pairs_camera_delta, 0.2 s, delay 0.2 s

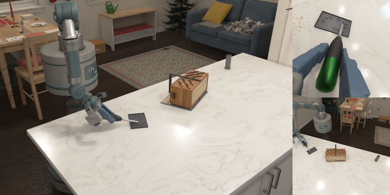R -181 119 1610, 65 61 44, 16 46 -87, 36. Base. Camera 1674, -1 -88 -47

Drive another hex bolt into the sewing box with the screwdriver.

position x=+20 y=+5 z=+5 rotation rx=+0.1 ry=+0.0 rz=+0.0 grip=-36 | base forward=+0 left=+0 turn_left=+0.0
